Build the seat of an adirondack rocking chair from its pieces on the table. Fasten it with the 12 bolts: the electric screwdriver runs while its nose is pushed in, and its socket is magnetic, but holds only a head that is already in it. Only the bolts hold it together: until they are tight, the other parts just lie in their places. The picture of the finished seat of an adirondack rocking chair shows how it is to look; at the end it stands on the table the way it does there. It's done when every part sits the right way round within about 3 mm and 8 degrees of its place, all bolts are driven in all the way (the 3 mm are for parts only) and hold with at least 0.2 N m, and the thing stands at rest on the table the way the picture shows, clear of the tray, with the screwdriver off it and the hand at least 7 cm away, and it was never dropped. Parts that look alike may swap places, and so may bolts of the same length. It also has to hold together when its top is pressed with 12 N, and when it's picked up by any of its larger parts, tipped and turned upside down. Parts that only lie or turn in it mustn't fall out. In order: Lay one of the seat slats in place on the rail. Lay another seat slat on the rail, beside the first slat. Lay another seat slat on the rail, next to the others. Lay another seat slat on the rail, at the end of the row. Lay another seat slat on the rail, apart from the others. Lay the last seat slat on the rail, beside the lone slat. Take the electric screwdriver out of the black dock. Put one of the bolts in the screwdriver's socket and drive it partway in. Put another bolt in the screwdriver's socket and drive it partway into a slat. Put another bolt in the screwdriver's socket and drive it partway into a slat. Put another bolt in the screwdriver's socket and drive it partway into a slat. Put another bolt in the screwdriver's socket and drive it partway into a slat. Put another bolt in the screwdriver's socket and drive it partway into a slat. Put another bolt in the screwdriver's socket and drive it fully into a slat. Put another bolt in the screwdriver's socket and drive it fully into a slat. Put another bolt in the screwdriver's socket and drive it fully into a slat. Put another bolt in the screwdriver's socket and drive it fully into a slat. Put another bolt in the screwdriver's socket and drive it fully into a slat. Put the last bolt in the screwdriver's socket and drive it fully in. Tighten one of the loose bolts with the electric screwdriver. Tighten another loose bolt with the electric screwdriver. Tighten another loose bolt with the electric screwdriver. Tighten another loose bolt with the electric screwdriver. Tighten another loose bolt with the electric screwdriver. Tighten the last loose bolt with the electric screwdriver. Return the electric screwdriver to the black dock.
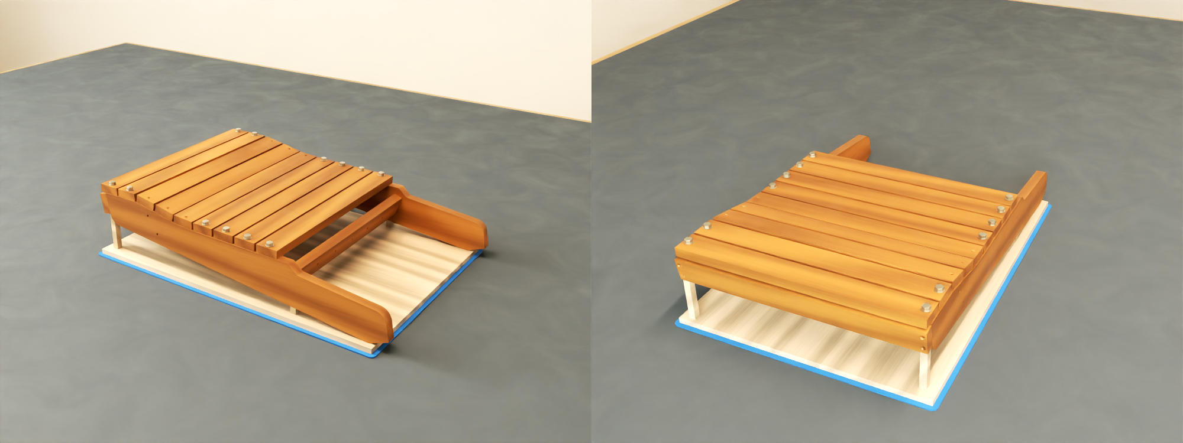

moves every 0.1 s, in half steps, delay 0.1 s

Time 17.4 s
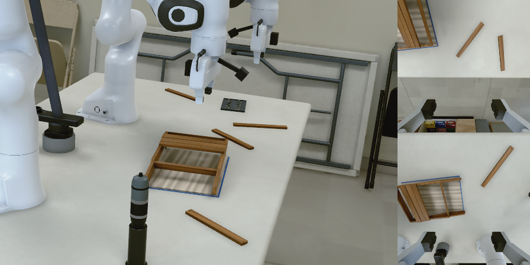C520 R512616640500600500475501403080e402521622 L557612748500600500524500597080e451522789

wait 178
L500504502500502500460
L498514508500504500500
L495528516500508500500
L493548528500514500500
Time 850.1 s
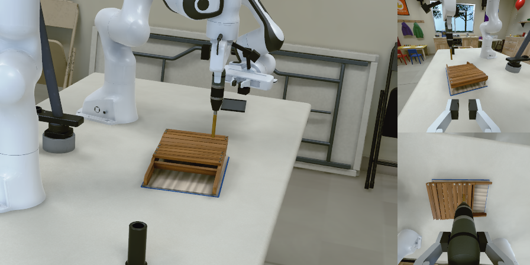C520 R522612673501600501487501401036e416524628 L541638761457506410410499543014e489542820

R469496397
R467496400
R465498398
R467498400
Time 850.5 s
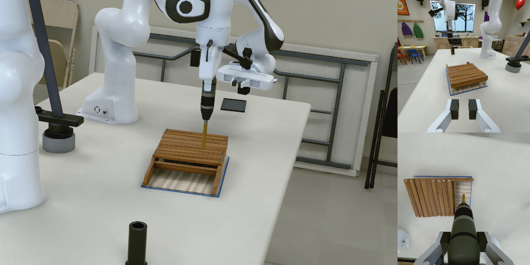C520 R514612651501600501487501401036e403521625 L541638761457506410410499543014e489542820

R469498397
R469494399
R467492400
R467492402
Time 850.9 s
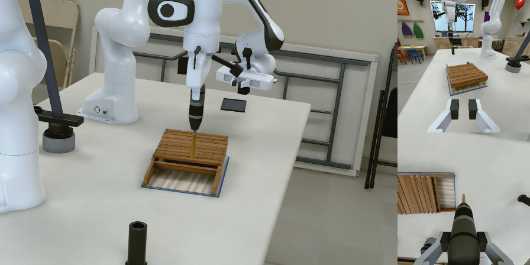C520 R507612629501600501487501401036e393521623 L541638761457506410410499543014e489542820

R469492403
R471492401
R471492397
R469494397
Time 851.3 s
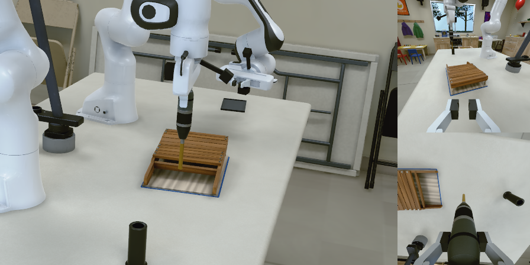C520 R500611608501600501487501401036e386522622 L541638761457506410410499543014e489542820

R469494397
R469492397
R467490398
R469488399
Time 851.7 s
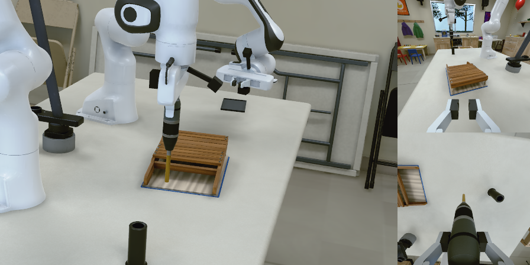C520 R493610585501600501487501401036e384522621 L541638761457506410410499543014e489542820

R471488399
R471490399
R473492403
R476496419
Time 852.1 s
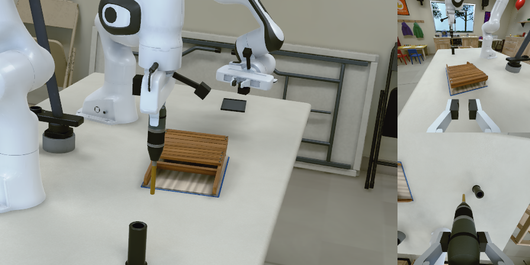C520 R486608563501600501487501401036e385522619 L541638761457506410410499543014e489542820

R481498437
R488506463
R495512484
R500514498
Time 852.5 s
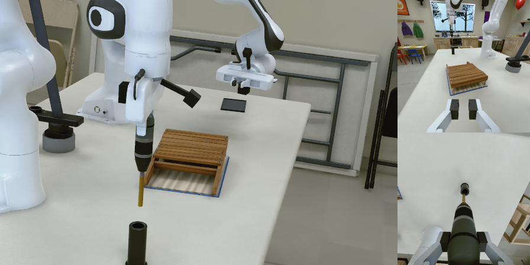C520 R481608549501600501487501401036e388522616 L541638761457506410410499543014e489542820

R500508500
R500502500
hold
hold
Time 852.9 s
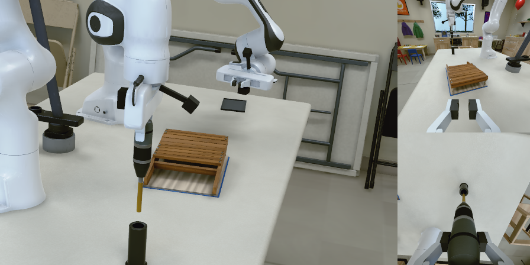C520 R481610549501600501486501401036e389521616 L541638761457506410410499543014e489542819

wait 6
R502506500
R502516502
R500528502
R500532500
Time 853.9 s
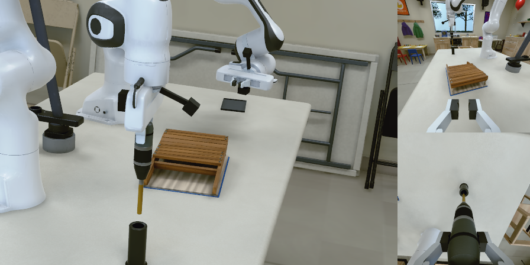C520 R481612549501600501486501401036e389521615 L541638761457506410410499543014e489542820

R500536500
R500536500
R498536500
R498536502
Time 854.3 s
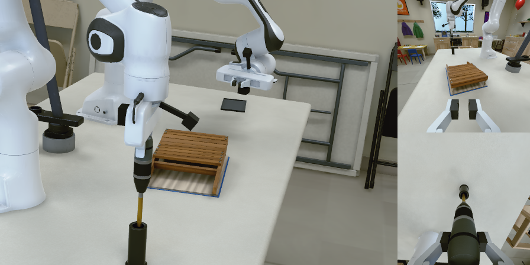C520 R481620549501600501486501401036e393521614 L541638761457506410410499544014e489542819

R500532502
R500530502
R500526500
R498526500
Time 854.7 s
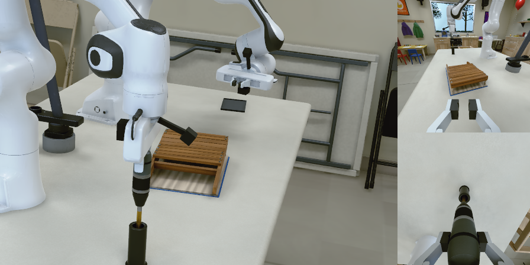C520 R481628550501600501486501401036e397521612 L541638761457506410410499543014e489542819

R498528500
R500528500
R502526500
R502522500
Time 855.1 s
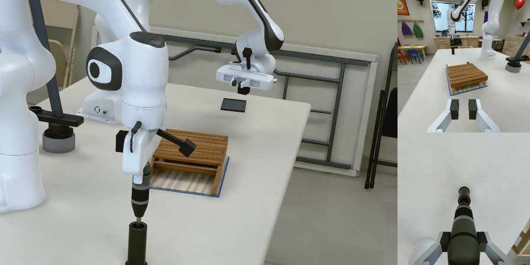C520 R481635549501600501486501401036e400522611 L541638761457506410410499543014e489542819

R500514502
hold
hold
hold
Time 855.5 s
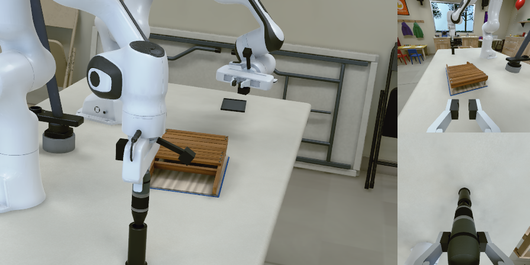C520 R481638550501600501486501401036e403522610 L541638761457506410410499543014e489542819

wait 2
R500498498
R500502496
R498504496
R498504498
R500504498
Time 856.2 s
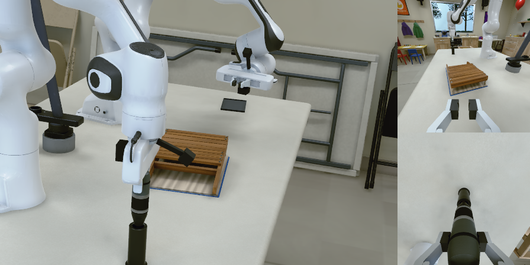C520 R481639549501600501486501401036e404522609 L541638761457506410410499543014e489542819

R502506498
R502506500
R500504500
R500504500
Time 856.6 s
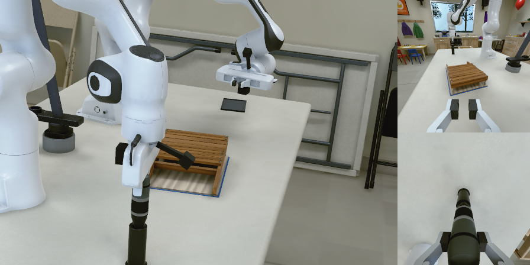C520 R481640549501600501486501401036e405522609 L541638761457506410410499543014e489542820

R500504500
R500506500
R502506500
hold
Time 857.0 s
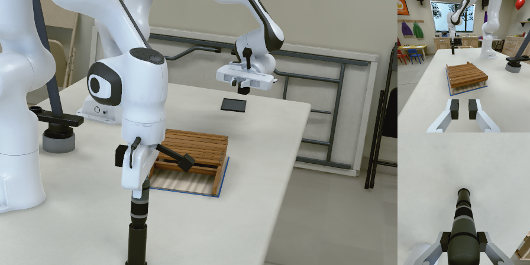C520 R481642549500600501486501401036e406522608 L541638761457506410410499543014e489542820

R500498500500500500500
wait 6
R500498500500500500523
R502500500498500498500
hold
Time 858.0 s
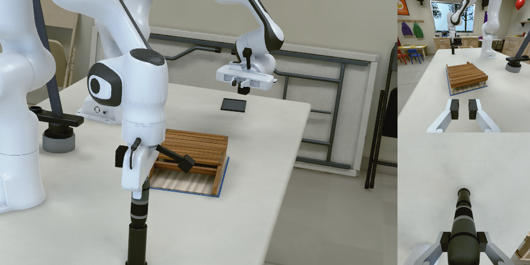C520 R481642549500600501486501401036e406522608 L541638761457506410410499543014e489542819

R500502500500500500500
hold
hold
hold
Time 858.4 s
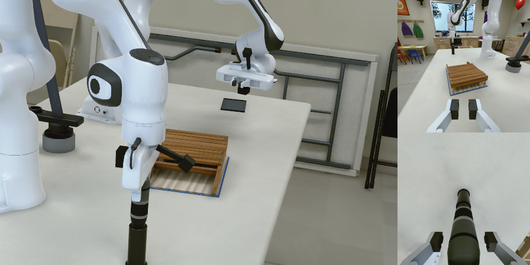C520 R481642549501600501486501401059e406522608 L541638761457506410410499543014e489542819

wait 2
R498492500
R498482500
R498462500
R500444502
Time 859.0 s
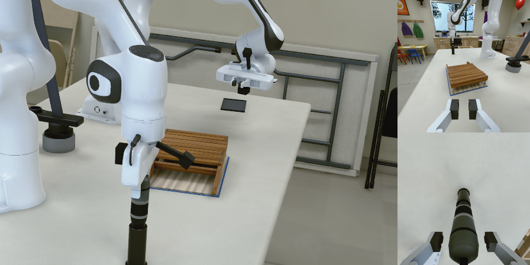C520 R481639549500600501486501401059e405522609 L541638761457506410410499543014e489542820

R500430500
R498426498
R498430498
R500440500
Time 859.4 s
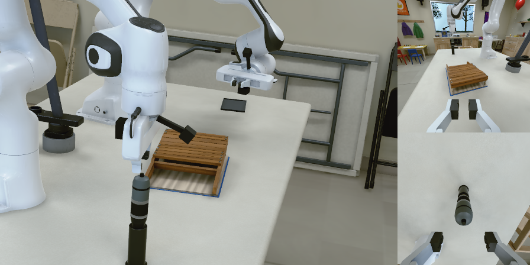C520 R481624549501600500486500401059e395521613 L541638761457506410410499543014e489542820

R502456500
R502468500
R502480500
R502488500
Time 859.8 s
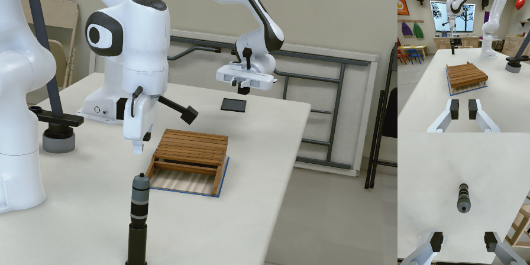C520 R481615549501600501486501401059e390521615 L541638761457506410410499543014e489542820

R500496500
R500498500
hold
hold
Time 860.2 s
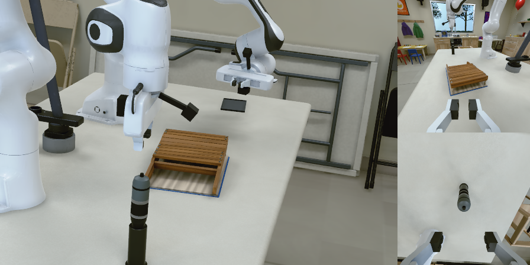C520 R481614549501600501486501401059e390521615 L541638761457506410410499543014e489542820

hold
hold
hold
hold
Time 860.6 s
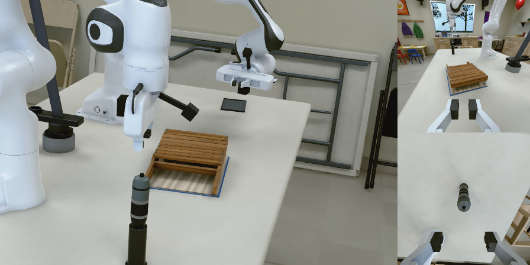C520 R481614549501600501486501401059e390521615 L541638761457506410410499543014e489542820

hold
hold
hold
hold
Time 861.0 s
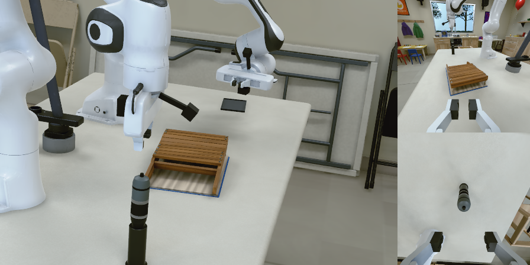C520 R481614549501600501486501401059e390521615 L541638761457506410410499543014e489542820

done
